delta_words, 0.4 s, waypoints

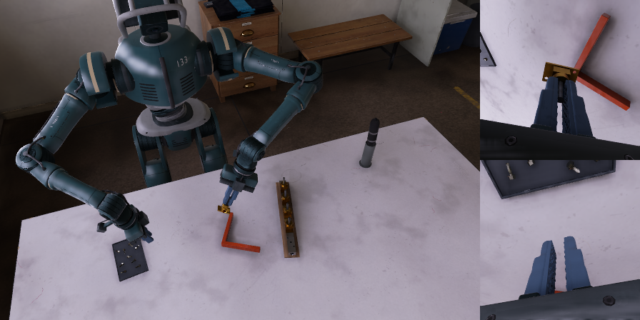R -352 1035 662, 25 96 12, -40 -1 92, 11. L -89 971 750, -41 89 -22, 91 40 -9, 7. Base. Camera 1123, -4 72 69, 100 5 0

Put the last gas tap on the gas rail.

R left 41 down 43 near 53 tipnear 6 cw 1 tipleft 12 L right 72 down 5 near 29 tipaway 16 ccw 31 tipright 3 close 7 B500500500
